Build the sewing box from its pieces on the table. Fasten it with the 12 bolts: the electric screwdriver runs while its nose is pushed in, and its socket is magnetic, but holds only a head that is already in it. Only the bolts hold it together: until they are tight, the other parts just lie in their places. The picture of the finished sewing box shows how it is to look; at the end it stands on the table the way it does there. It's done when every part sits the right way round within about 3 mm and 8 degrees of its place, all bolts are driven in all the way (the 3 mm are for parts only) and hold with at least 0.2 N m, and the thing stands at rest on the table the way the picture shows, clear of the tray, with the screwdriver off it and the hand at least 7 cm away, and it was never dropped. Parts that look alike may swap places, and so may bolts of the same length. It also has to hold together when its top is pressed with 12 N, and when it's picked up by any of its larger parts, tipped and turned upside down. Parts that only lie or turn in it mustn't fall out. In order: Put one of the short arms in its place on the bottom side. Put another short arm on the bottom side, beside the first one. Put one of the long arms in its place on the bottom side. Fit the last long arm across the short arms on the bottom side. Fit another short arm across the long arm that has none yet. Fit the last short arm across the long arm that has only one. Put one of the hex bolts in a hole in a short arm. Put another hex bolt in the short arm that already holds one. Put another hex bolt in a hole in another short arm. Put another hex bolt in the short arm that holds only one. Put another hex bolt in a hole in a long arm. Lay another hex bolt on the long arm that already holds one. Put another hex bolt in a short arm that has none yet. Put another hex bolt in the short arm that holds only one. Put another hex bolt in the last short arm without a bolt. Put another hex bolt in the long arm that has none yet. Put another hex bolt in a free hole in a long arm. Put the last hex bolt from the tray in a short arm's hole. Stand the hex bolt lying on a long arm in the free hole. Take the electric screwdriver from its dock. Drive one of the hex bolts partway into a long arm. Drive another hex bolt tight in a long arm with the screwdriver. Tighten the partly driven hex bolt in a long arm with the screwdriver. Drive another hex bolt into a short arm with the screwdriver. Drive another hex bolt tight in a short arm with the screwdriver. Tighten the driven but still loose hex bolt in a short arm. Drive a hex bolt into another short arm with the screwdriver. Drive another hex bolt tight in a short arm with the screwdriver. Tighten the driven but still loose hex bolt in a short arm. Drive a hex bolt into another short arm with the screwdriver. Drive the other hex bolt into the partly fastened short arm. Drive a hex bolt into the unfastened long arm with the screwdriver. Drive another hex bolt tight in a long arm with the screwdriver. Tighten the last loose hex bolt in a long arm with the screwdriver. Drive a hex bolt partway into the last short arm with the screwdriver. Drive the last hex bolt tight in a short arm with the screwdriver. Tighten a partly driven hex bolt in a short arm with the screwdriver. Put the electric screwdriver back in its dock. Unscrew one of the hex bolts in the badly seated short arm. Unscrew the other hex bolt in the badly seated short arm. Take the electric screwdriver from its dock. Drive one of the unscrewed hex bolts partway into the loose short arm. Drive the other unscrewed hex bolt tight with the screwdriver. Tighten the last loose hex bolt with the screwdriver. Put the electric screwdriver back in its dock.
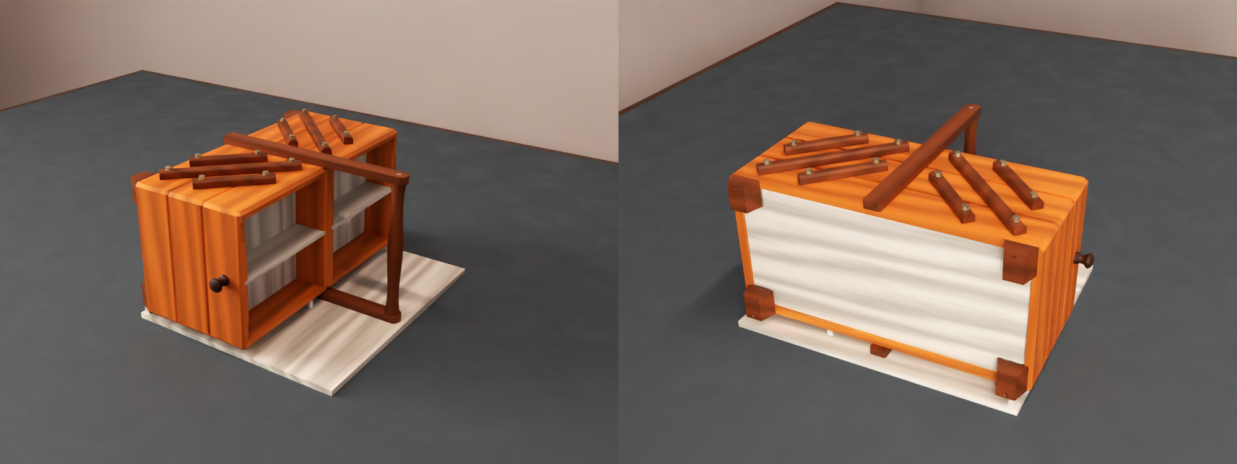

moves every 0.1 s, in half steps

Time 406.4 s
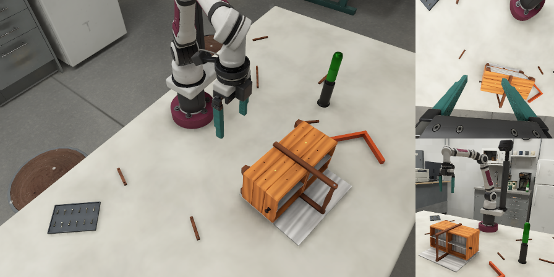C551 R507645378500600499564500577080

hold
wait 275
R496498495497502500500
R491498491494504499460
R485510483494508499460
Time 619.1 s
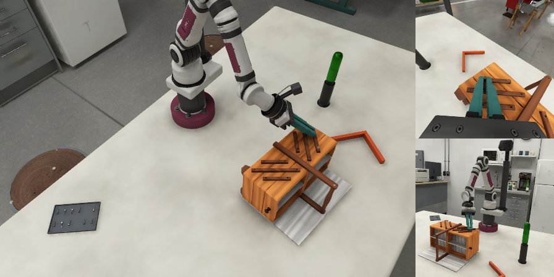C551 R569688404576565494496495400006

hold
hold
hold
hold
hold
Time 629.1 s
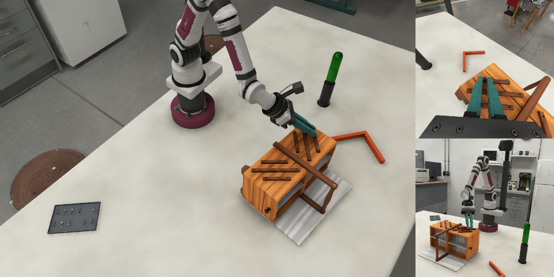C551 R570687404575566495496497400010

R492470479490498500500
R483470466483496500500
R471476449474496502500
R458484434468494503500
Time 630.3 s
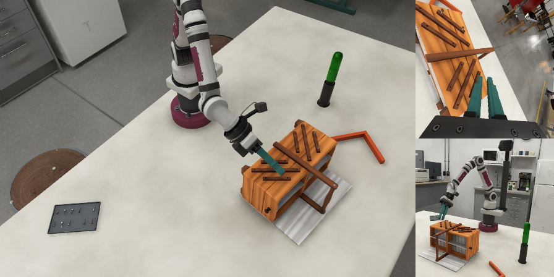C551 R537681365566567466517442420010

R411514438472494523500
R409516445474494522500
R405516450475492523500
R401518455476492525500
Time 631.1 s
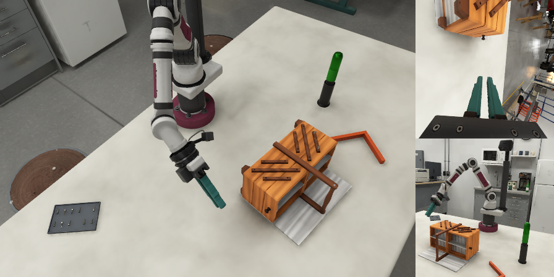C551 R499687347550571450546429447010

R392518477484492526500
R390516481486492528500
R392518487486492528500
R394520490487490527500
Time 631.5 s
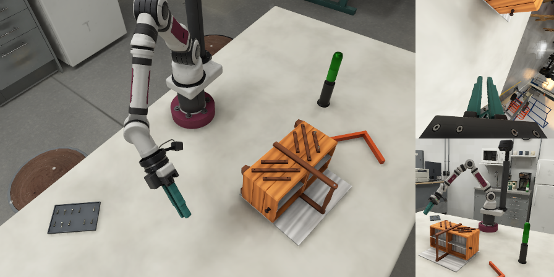C551 R474691342539573444564435460010

R395522495488490528500
R394522497488490528500
R394522500490490527500
R396520503493490527500
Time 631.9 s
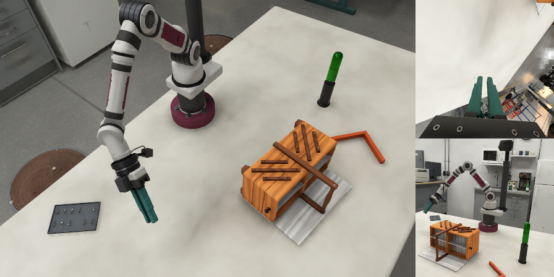C551 R451696341530575441579445472010

R398520509493492527500
R398520517493490527500
R402524524495490528500
R399526528497490527500
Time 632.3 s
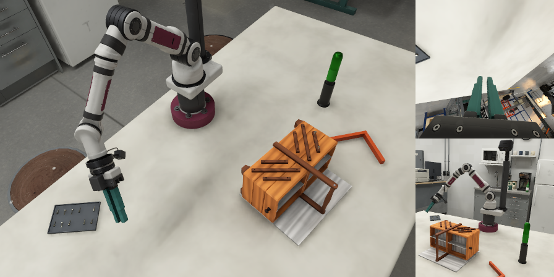C551 R430700344521577439590461481010

R401530530499490526500
R403530533499490526500
R408530537500490527500
R410528540502490526500
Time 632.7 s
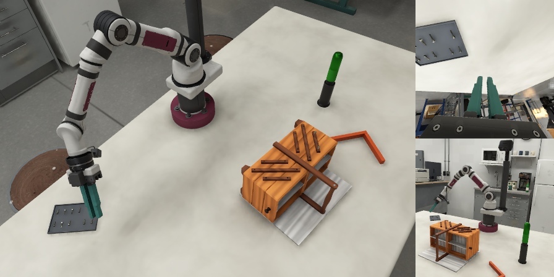C551 R409706351512579439597477489010

R410528546503490525500
R411534547502488523500
R415540546502490520500
R424542542505492516500
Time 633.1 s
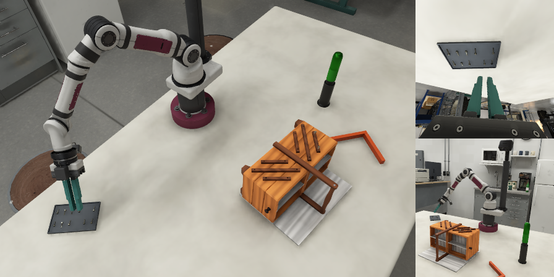C551 R390713361504581441600493498010

R441542535505494514500
R462536525504496509500
R479528512502498506500
R490520507
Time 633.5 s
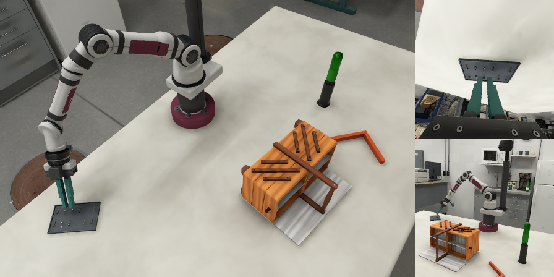C551 R381721366501582443600500502010

R497508502501500502500
hold
hold
hold
hold
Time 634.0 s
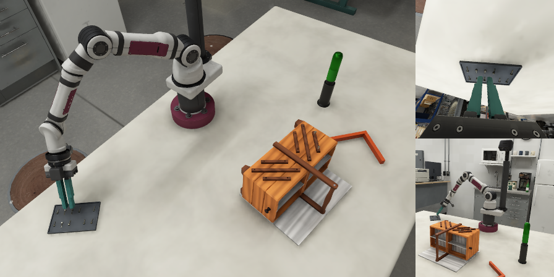C551 R381722367501582443600500502010

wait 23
R500502500
R499508498500502500500
R498514497500506500500
R499522496500506500500
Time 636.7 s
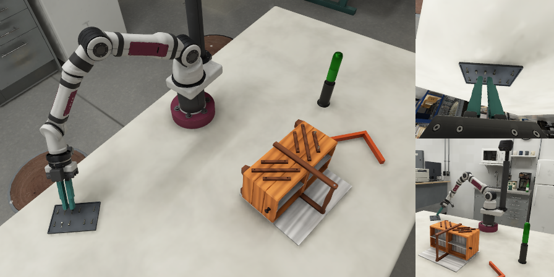C551 R381723366500582443600500500010

R501524494500506500500
R500520497
R500514500
hold
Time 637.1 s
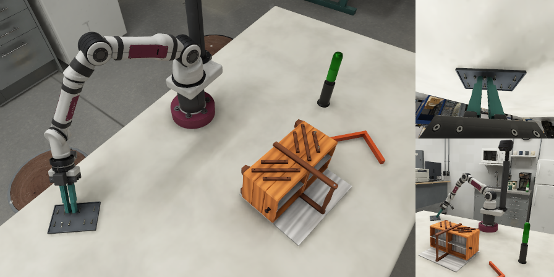C551 R381727366498582443600500497010

hold
R500502500500500500496
hold
hold
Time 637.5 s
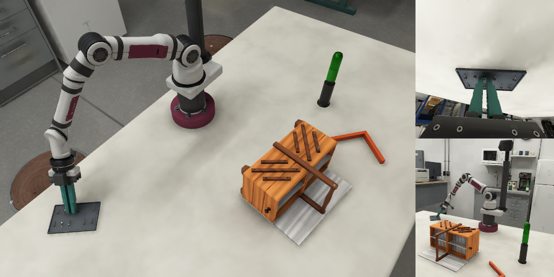C551 R381727366498582443600500497006

hold
R498502501500500500497
hold
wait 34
R500500500
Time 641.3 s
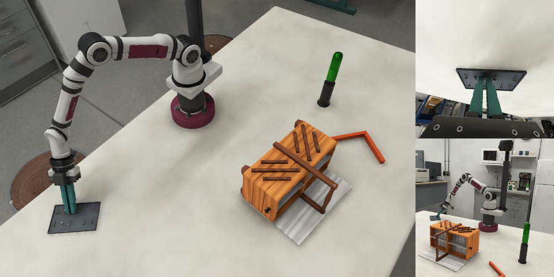C551 R381727366498582443600500497006

R500496500
R503490500
R506484498
R513476493499502498500
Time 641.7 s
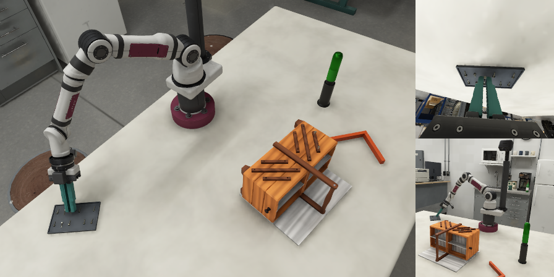C551 R381725366498582443600500497006

R524464485498504494500
R540454476497506490500
R561450468497508485500
R579452463497510482500
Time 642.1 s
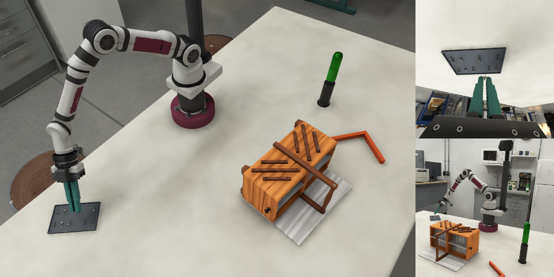C551 R392715360501581441599492491006

R587458460498510477500
R591466459498510474500
R594470459498510474500
R597474464501512474500
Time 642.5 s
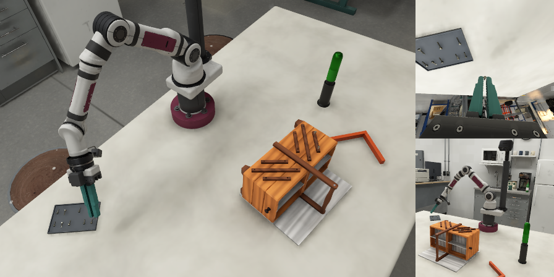C551 R411708352510580440595475483006

R603474468501512474500
R606474473502510472500
R605472478503510470500
R605472481505510472500
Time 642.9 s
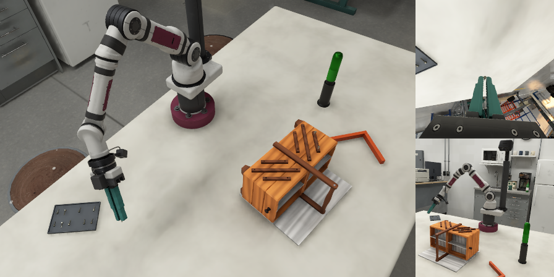C551 R431703347519578441588460475006

R603474485506510471500
R603476489508510470500
R605478495509510471500
R604480501510512473500
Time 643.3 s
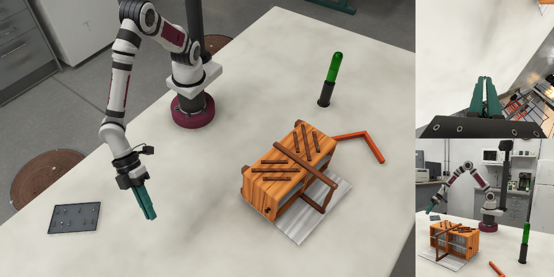C551 R455697345530577443575444464006

R604478511512512472500
R606476517513510471500
R609474518513510471500
R610476519516510471500
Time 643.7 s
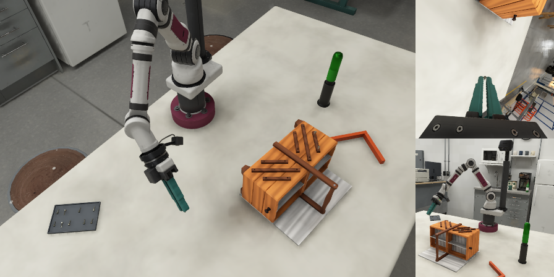C551 R478692348540575448559435451006

R606478524517510473500
R605480530519510472500
R605480535519510472500
R603482539520510473500
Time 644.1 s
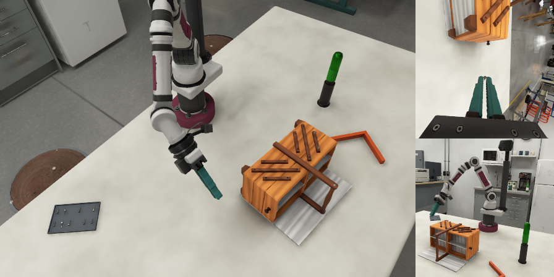C551 R500687355550573454541433438006

R599480545523510474500
R596480551526510474500
R594482555527508476500
R589484559528508475500
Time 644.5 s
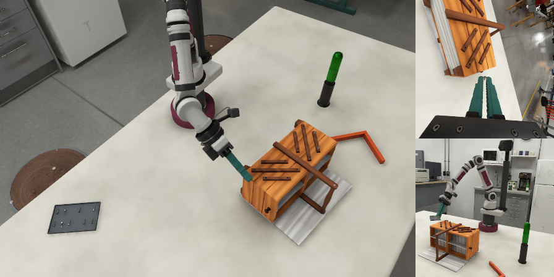C551 R520683365559572463525440424006

R584484562530510476500
R582484566532510479500
R580484570533508481500
R577486575535510480500
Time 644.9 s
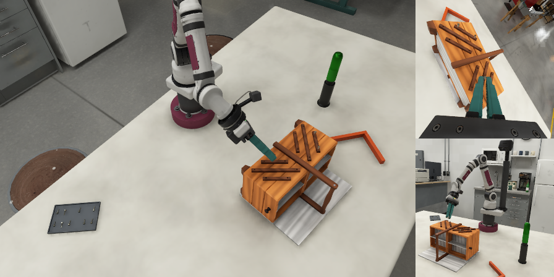C551 R537680380566570474510457410006

R573488581538510480500
R566492585540510484500
R556504585541508488500
R548516576540508491500
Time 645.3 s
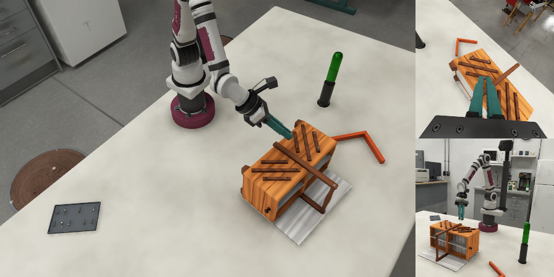C551 R550680397571569487499483401006

R536524560533506494500
R525526541525504497500
R514522522516502498500
R505516511507500500500
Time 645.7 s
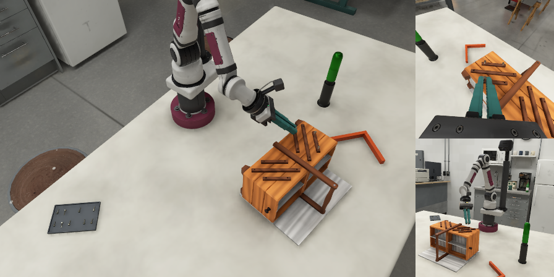C551 R555684404572569496496499400006

hold
hold
R500500500
hold
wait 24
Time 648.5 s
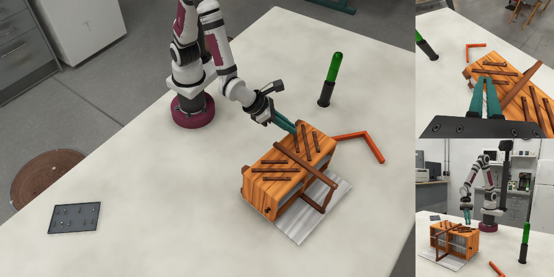C551 R555685405572569496496499400006

R503504500496500498500
R504506499493500497500
R502508499494500499500
R500506500
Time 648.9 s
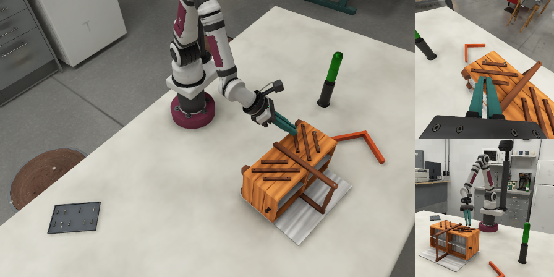C551 R555686405573568494496496400006

R500504500
hold
hold
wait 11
R502504499
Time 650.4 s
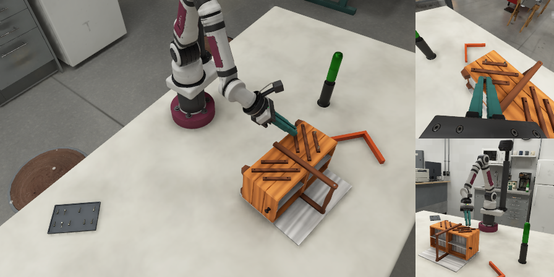C551 R555687405573568494496495400006

R502508499498500501500
R500506500494500502500
R498508501491500504500
R500500500503500500500
